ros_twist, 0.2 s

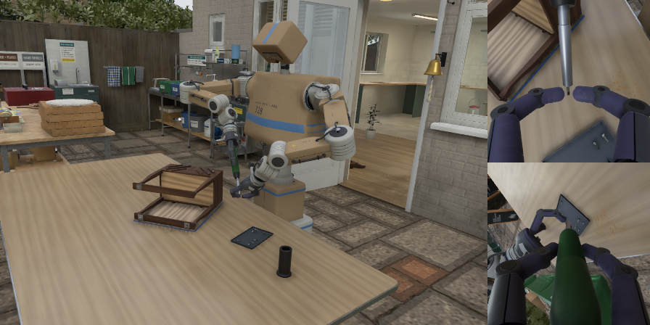R 304 54 227, 25 65 -72, -58 -49 -64, 23, tips 0 -18 145, 0 21 146. L 339 149 121, -1 -71 -70, -97 19 -18, 8, tips 0 13 129, 0 -12 130. Base. Camera 1124 1257 654, -56 -78 -28, -82 57 4

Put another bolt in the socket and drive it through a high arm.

right_twist: {linear: {x: -0.003, y: -0.004, z: 0.005}, angular: {x: 0.00, y: 0.00, z: 0.00}}
right_gripper: {position: 0.008}
right_thumb: {thumb_x: 0.000, thumb_y: 0.000, thumb_z: 0.000}
right_index: {index_x: 0.000, index_y: 0.000, index_z: 0.000}
left_twist: {linear: {x: 0.007, y: 0.024, z: -0.012}, angular: {x: 0.04, y: 0.00, z: 0.04}}
left_gripper: {position: 0.010}
left_thumb: {thumb_x: 0.000, thumb_y: 0.000, thumb_z: 0.000}
left_index: {index_x: 0.000, index_y: 0.000, index_z: 0.000}
cmd_vel: {linear: {x: 0.000, y: 0.000}, angular: {z: 0.00}}
